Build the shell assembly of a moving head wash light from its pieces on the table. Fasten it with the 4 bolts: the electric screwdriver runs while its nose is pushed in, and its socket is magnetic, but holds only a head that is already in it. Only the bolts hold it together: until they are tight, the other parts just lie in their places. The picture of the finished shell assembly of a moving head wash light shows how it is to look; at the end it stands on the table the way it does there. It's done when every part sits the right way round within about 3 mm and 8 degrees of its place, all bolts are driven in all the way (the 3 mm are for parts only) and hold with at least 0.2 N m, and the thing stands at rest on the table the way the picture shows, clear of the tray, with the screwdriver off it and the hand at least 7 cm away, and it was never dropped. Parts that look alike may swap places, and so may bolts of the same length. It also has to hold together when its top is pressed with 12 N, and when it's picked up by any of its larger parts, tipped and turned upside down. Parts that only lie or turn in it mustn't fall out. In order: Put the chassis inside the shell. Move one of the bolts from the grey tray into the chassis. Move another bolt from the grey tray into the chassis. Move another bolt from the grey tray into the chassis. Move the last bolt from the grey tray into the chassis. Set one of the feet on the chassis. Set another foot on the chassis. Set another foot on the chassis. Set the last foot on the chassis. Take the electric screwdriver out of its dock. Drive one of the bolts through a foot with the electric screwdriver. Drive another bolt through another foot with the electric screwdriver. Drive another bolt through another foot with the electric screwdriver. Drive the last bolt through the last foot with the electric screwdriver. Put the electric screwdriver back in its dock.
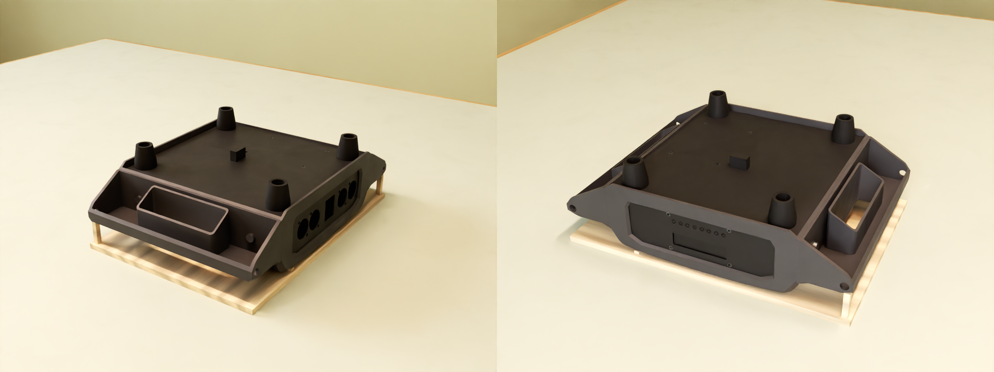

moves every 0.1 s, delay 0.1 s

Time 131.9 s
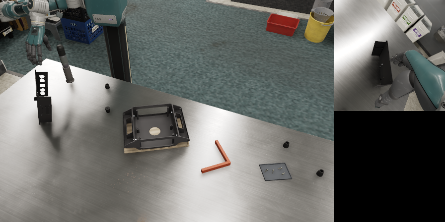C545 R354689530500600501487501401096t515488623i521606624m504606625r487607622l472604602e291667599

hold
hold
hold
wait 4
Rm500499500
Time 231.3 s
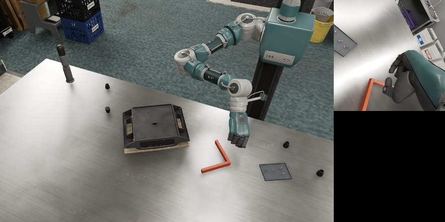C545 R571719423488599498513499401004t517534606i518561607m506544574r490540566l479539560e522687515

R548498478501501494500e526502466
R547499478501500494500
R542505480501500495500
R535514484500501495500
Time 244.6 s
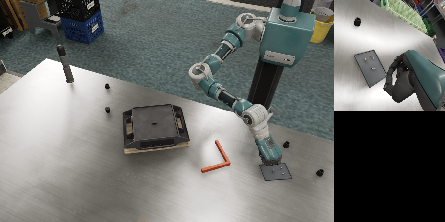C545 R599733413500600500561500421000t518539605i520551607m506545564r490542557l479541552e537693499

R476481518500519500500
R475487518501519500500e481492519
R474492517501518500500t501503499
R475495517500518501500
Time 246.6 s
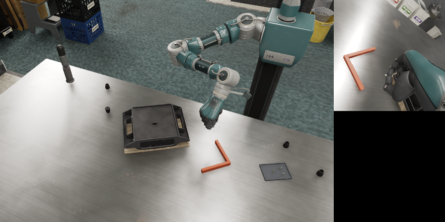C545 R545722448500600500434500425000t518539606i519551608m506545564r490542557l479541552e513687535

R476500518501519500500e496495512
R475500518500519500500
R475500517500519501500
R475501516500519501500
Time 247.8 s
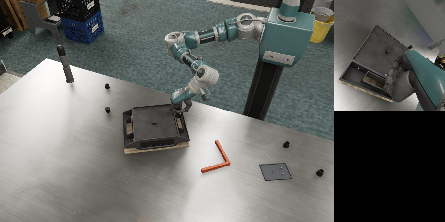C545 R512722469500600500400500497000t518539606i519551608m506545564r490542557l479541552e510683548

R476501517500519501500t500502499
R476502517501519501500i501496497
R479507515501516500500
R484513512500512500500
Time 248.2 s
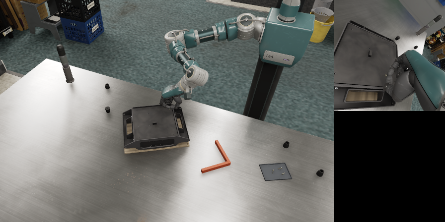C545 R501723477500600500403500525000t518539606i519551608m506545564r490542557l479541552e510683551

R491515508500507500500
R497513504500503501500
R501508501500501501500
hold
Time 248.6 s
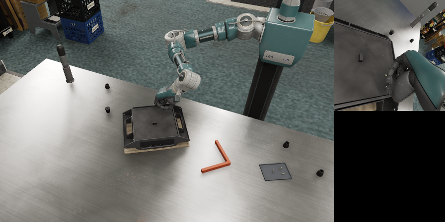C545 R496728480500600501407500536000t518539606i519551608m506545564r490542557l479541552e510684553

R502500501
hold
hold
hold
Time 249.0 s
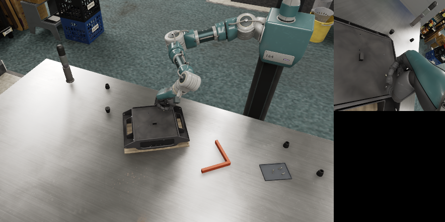C545 R496729480499600501407499536000t518539606i519551608m506545564r490542557l479541552e510685553

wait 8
Rt501502500
hold
hold
hold
hold
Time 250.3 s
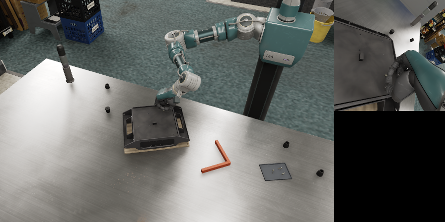C545 R496729480499600501407499536000t518539606i519551608m506545564r490542557l479541552e510685553

hold
hold
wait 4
R504501502
R508504504
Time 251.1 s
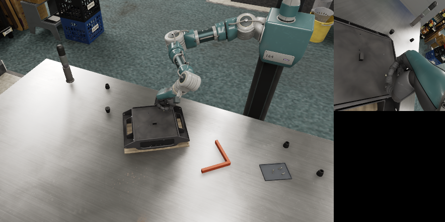C545 R496729480499600501407499536000t519538606i519551608m506545564r490542557l479541552e510685553

R514507506499500500500t500503499
R517510507
R514509505e500500503
R507508503
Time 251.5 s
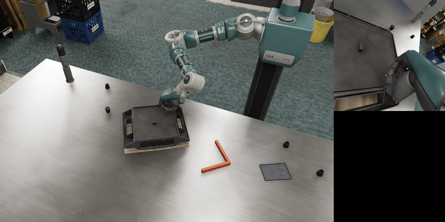C545 R501733483500600500407500536000t519539606i519551608m506545564r490542557l479541552e510685555

hold
R501501501
Rt499504498i500497499
hold
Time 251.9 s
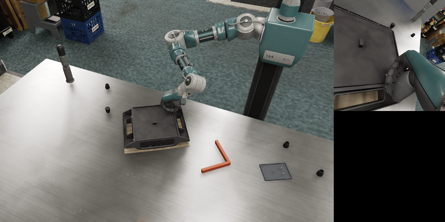C545 R502735483500600500407500536000t518539606i519550607m506545564r490542557l479541552e510685555

hold
Rt500503498
Rt500501499i500499499
R502500500t500499500i500501500
hold
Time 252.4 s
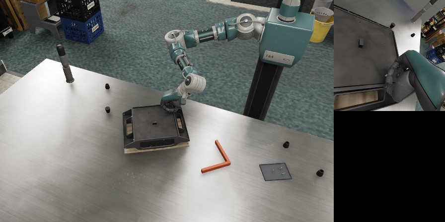C545 R502735483500600500407500536000t518539606i519550607m506545564r490542557l479541552e510685555

Rt500498500i500502500
Rt500497500i499503500
Rt500494500i499508500m500499503r500499502l500499502
Ri499508500m500499505r500499505l500499504
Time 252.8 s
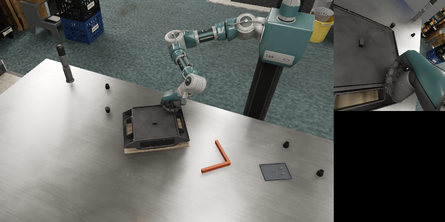C545 R502735483500600500407500536000t518537606i519553607m506545564r490542557l479541552e510686555

Rt500498500m500499507r500499506l500499505
Rm500500506r500499505l500499504
Rr500499504l500499503
Rt499500501m500500502
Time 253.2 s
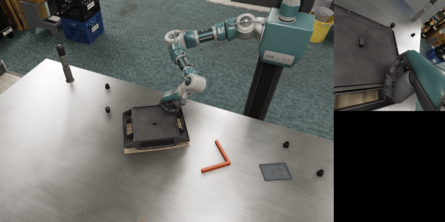C545 R502735483500600500407500536004t518533606i518561607m506543572r490541564l479540557e510685555

Rl500500501
Rm500500501
hold
hold
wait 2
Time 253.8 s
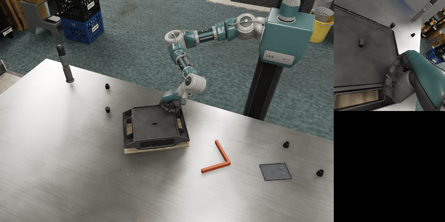C545 R502735483500600500407500536003t517534607i518561607m506543574r490540566l479539559e510685555

Rt500499500
hold
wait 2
Rt499499500
hold
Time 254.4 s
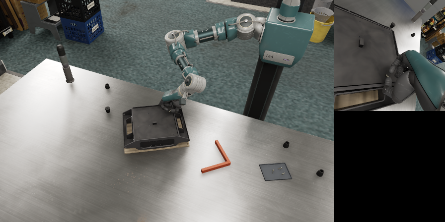C545 R502735483500600500407500536003t518534606i518561607m506543574r490540566l479539559e510685555

hold
Rt500498501
hold
hold
hold
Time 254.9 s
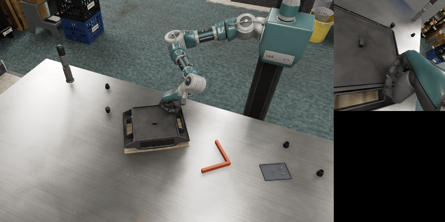C545 R502735483500600500407500536004t517533606i518561607m506543574r490540566l479539559e510685555

hold
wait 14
Rt500499500
hold
hold
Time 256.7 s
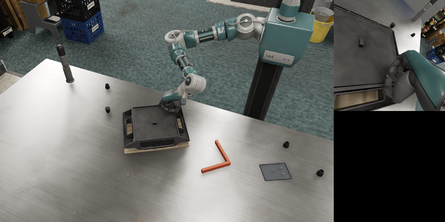C545 R502735483500600500407500536004t518533606i518561607m506543574r490540566l479539559e510685555

R501498500
R501493501
R501487501
R502479499500498501500
R505474496500495500500t500501500
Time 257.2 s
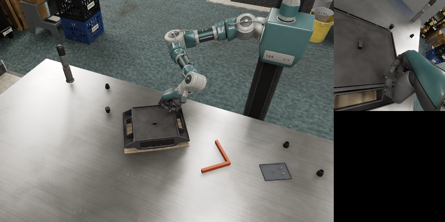C545 R502731483500600500407500536004t517533606i518561607m506543574r490540566l479539559e510685555

R512476492500489500500
R519483488500484500500
R523490485500481500500
R524496483500481500500
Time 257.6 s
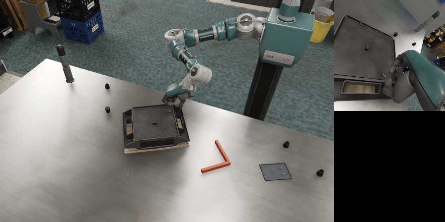C545 R507723479499600500402500519004t518533606i518561607m506543574r490540566l479539559e510683554

R525499482500481500500
R525499482500480500500e501499493
R526499483500480500500
R526499484500480500500
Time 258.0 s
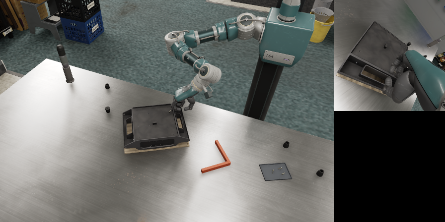C545 R517722471500600500400500491004t518533606i518561607m506543574r490540566l479539559e510683550

R525499485500481500500
R524498486499481500500
R524499485499480500500
R523500484500480500500
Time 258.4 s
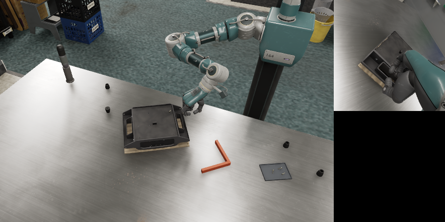C545 R528722465500600500407499463004t518533606i518561607m506543574r490540566l479539559e511684547

R523501483500481500500
R524500483500481500500
R524499484500480500500e500499493
R523499485500480500500
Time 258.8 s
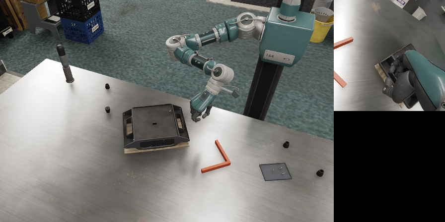C545 R537722458499600500421500439004t518533606i518561607m506543574r490540566l479539559e512686543

R523500485499481500500
R523500485499481499500
R524500484500480499500
R525499483500480500500
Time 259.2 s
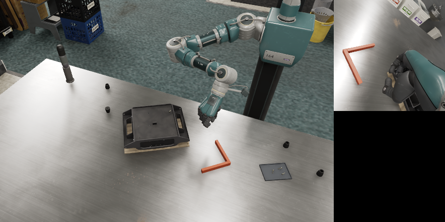C545 R546723451500600500441500419004t518533606i518561607m506543574r490540566l479539559e512686539

R525499483500481500500
R524499483500481500500
R523499483500480500500
R523499483499480500500e503498488
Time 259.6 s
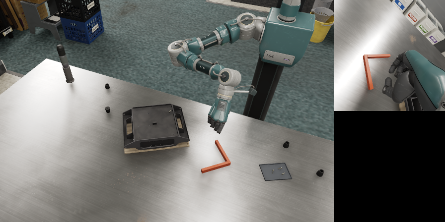C545 R556722444500600500467500406004t518533606i518561607m506543574r490540566l479539559e514687534

R523498484499481500500
R523498485500481500500
R524499484500481499500
R524499483500480499500
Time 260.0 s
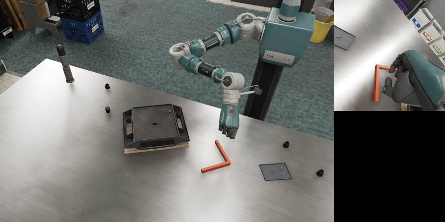C545 R566722437500600501495501400004t518533606i518561607m506543574r490540566l479539559e516687527

R525500484500480500500
R525500485499481500500
R524500485499481500500
R524500485500480500500
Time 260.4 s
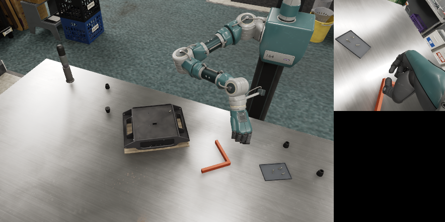C545 R577722430500600500526500404004t518533606i518561607m506543574r490540566l479539559e520688518

R525499484500480500500
R526499484500481500500
R525499484500481500500
R524499484500481500500
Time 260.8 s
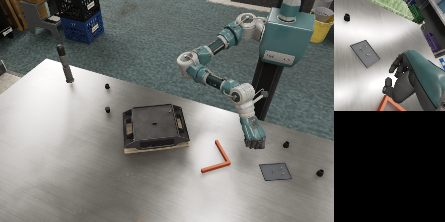C545 R586722424500600501549501413004t518533606i518561607m506543574r490540566l479539559e525688511

R524500484499480499500
R524502484500480499500
R524505485500481500500
R524508486500481500500
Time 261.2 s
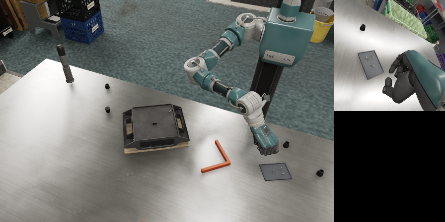C545 R595723417500600501572500431004t518533606i518561607m506543574r490540566l479539559e532688501

R524513487499481500500
R523517486499481500500e526503478
R520526487500483500500
R517532489500486500500
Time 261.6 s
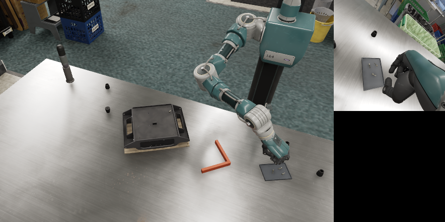C545 R605729411500600501588500453004t518533606i518561607m506543574r490540566l479539559e543689492

R512536493500491500500
R507533495499495500500
R502525497
R501516499
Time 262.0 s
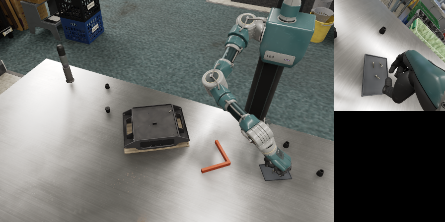C545 R609743408500600501593500464004t518533606i518561607m506543574r490540566l479539559e552695488

R501507501500500501500
hold
hold
hold
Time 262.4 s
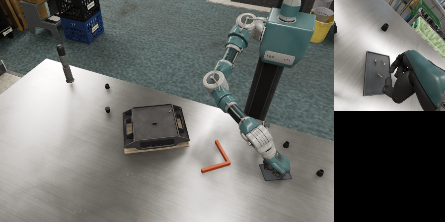C545 R609746408500600501593501464004t518533606i518561607m506543574r490540566l479539559e553697488

hold
hold
R501500501
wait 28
R502502502
R503506504
R503510506500499499500
R504513506
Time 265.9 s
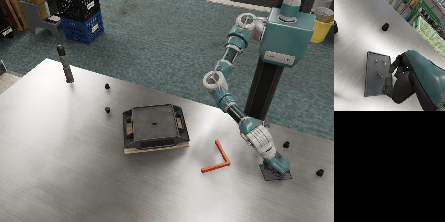C545 R609747408500600501593501464004t518533606i518561607m506543574r490540566l479539559e553697489

R504513505
R503510503
R502505501
R501502500
